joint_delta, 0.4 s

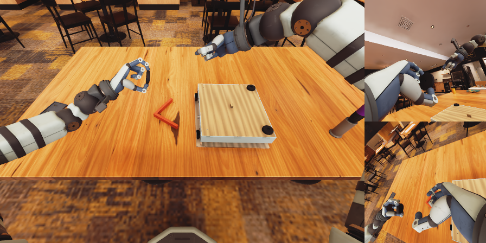R joints 122 37 81 80 43 -34 22, 571 -38 332, -21 93 -32, 86 1 -52, 31, tips 13 10 91, 13 70 92, 5 36 62, -9 34 55. L joints 96 58 68 100 -34 -19 -48, 554 100 264, 13 -96 -25, -60 13 -79, 23, tips 14 -15 91, 14 -63 91, 5 -38 53, -8 -36 46. Torso joints 589. Base. Head 0 50. Camera 132 1 557, 64 0 -77, 0 -100 0

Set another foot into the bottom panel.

R450460557498455562620499t500500500i500500500m500500500r500500500 L430406575454377588554485t500495499i501505499m500500500r500500500 T492 B500500500
